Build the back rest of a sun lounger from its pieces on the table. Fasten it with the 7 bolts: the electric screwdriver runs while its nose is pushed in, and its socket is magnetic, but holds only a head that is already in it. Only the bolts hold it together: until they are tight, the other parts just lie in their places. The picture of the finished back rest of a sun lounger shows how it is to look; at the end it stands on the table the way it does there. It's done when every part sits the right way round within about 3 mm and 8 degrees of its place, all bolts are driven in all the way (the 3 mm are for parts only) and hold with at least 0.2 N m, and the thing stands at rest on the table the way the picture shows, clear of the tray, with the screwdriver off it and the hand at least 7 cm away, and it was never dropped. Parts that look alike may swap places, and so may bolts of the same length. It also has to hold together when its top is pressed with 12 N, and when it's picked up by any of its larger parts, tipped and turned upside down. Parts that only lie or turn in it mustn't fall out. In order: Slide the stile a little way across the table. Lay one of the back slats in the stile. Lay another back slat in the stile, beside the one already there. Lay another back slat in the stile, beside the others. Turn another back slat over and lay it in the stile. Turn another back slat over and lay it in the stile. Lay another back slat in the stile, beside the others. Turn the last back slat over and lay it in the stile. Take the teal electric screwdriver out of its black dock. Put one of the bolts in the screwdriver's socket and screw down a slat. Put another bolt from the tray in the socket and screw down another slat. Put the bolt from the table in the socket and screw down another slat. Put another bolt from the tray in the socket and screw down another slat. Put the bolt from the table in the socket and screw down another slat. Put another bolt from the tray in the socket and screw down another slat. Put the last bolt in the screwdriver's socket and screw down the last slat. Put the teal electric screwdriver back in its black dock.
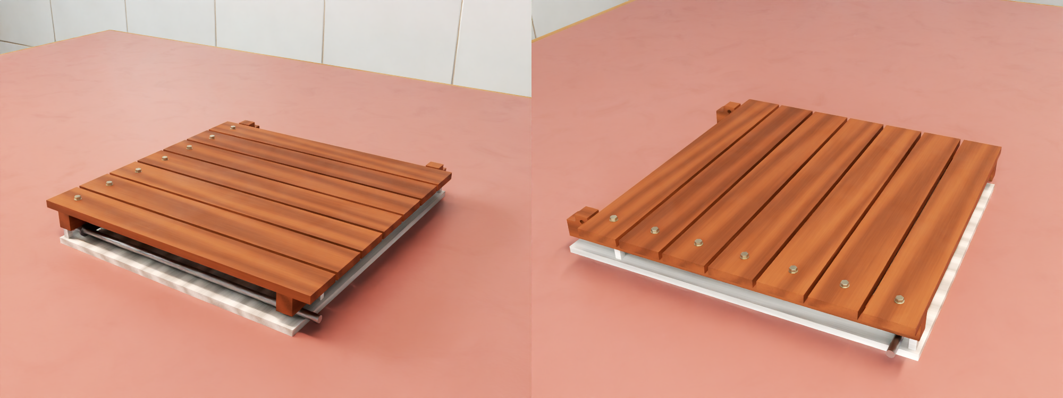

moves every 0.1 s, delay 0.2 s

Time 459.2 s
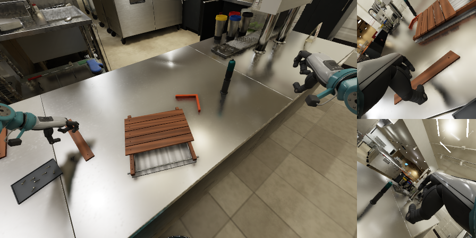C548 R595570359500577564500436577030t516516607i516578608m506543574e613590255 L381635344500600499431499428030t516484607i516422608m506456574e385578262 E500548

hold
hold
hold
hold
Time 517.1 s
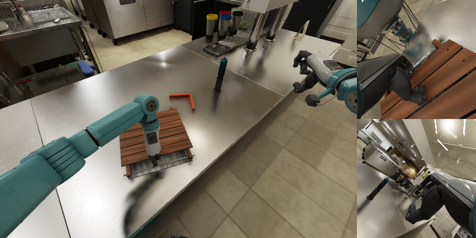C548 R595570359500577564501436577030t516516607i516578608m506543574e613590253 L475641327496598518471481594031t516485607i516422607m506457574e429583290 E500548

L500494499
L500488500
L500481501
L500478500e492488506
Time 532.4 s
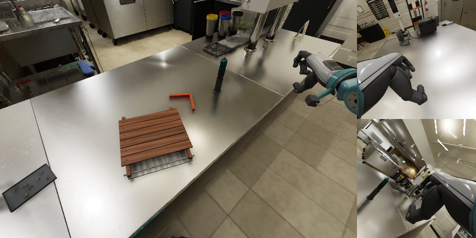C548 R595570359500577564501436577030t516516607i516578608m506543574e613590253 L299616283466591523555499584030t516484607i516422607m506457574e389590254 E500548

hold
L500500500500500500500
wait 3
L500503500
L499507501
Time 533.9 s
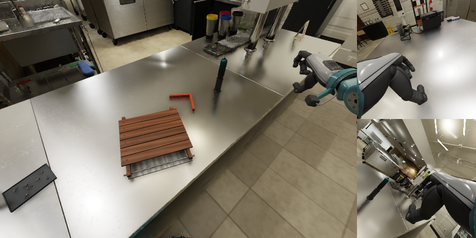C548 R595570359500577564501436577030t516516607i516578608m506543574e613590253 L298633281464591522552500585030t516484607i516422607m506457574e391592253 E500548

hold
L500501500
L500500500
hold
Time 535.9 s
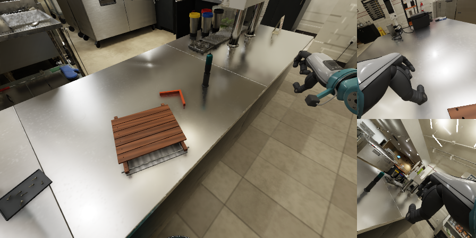C548 R595570359500577564501436577030t516516607i516578608m506543574e613590253 L298637281464591522552500585030t516484607i516422607m506457574e391592253 E500548

B472526450
B479519463
B489510479
hold
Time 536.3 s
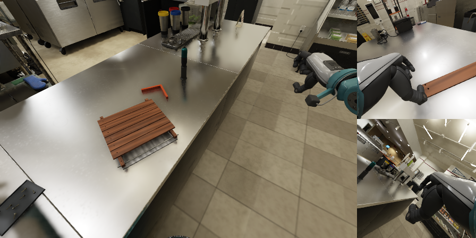C548 R595570359500577564500436577030t516516607i516578608m506543574e613590253 L299637281464591522552500586030t516484607i516422607m506457574e392592254 E500548

hold
hold
hold
hold
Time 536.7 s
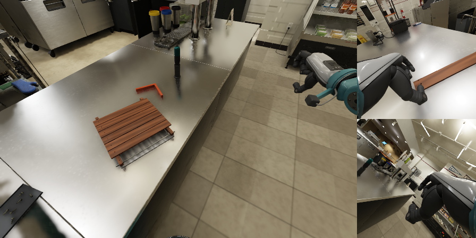C548 R595570359500577564501436577030t516516607i516578608m506543574e612590252 L298637281464591522552500585030t516484607i516422607m506457574e391592253 E500548

hold
hold
hold
hold
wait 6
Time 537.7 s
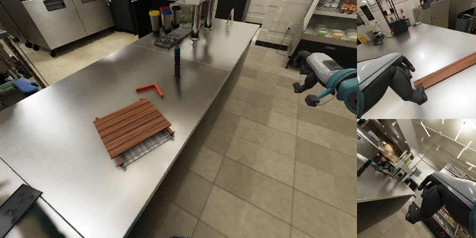C548 R595570359500577564501436577030t516516607i516578608m506543574e613590253 L299637281464591522552500585030t516484607i516422607m506457574e392592253 E500548

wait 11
L500502500
L500506499
L499511499
L499518498
L499521498
L499519499
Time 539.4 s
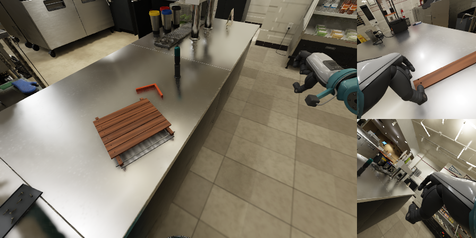C548 R595570359500577564501436577030t516516607i516578608m506543574e613590253 L298640281464591522552500585030t516484607i516422607m506457574e391592253 E500548

L499514500
L500509500
L500505500
hold
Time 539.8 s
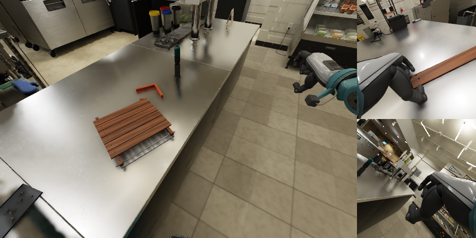C548 R595570359500577564501436577030t516516607i516578608m506543574e613590253 L298648280464591522552500586030t516484607i516422607m506457574e390591254 E500548

hold
hold
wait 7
L500501500
hold
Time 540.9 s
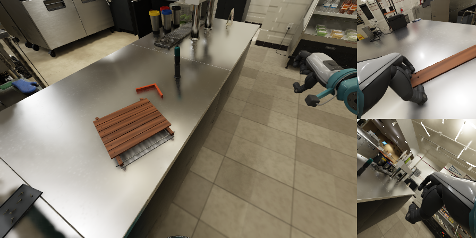C548 R595570359500577564501436577030t516516607i516578608m506543574e613590253 L298649280464591522552500586030t516484607i516422607m506457574e390590255 E500548

L500501500
L500502500
hold
hold
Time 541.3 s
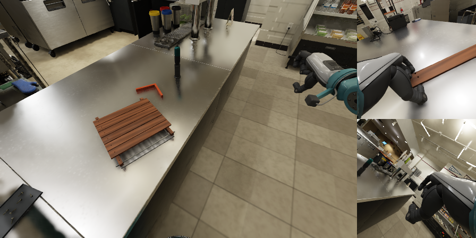C548 R595570359500577564501436577030t516516607i516578608m506543574e613590253 L298649280464591522552500586030t516484607i516422607m506457574e390590255 E500548

L500502500
hold
L500503500
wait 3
Lt500498499i500503500
Lt501495499i501505500
hold
Lt500496500i500505500
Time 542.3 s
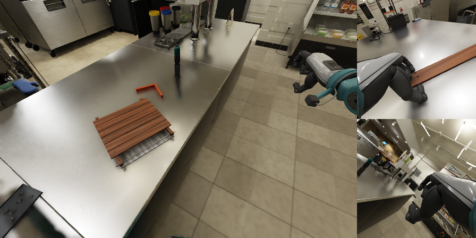C548 R595570359500577564501436577030t516516607i516578608m506543574e612590253 L298650280464591522552500585027t517483607i516424607m506457574e390590255 E500548

Lt500497500i500505500
hold
L500502500t499501500i500501500
Lt500497499i501504498m500500497
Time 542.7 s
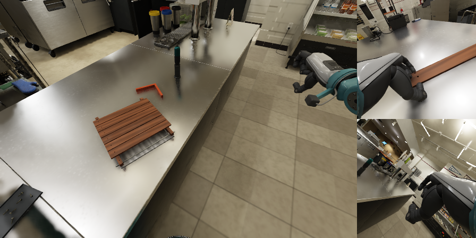C548 R595570359500577564501436577030t516516607i516578608m506543574e612590253 L298650280464591522552500585021t517479606i517429607m506457574e390590255 E500548

L500503500t500493498i501508497
Lt500491498m500500497
Lt500490498i501510497m500500497
Lm500500497
Lm500500497
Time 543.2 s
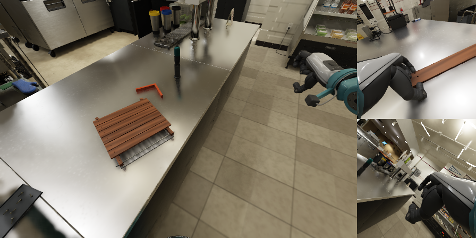C548 R595570359500577564501436577030t516516607i516578608m506543574e612590253 L298650281464591522552500585020t517478606i517430607m506457571e389590255 E500548

Li502510497m500500497
Lm500500497
Lm500500497
Lm500500497
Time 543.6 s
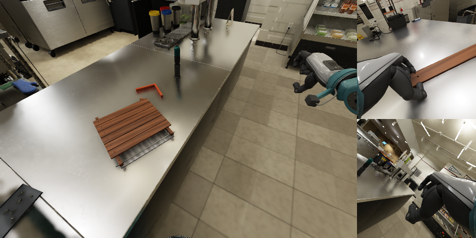C548 R595570359500577564501436577030t516516607i516578608m506543574e612590253 L298650281464591522552500585020t517478606i517430607m506456567e389590255 E500548

Lm500499498
L500502499m500499498
L502502498m500499499
L505501494
L510500488
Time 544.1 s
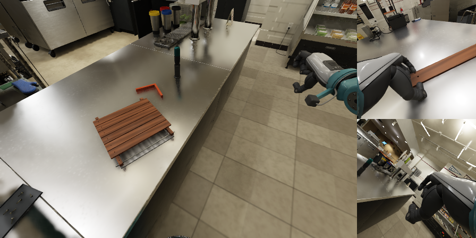C548 R595570359500577564501436577030t516516607i516578608m506543574e612590253 L298650280464591522552500585020t517478606i517430607m506456563e390590255 E500548

L516500481
L519500477
L520500476
L519500477
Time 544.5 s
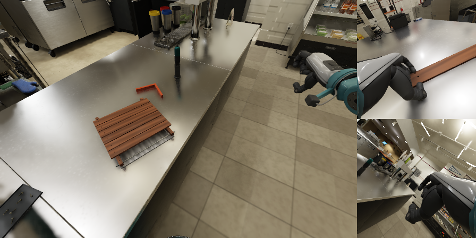C548 R595570359500577564501436577030t516516607i516578608m506543574e613590253 L301650277464591522552500585020t517478607i518430608m506455563e395597249 E500548

L519501477
L520501476e519514475
L520501476
L520500477
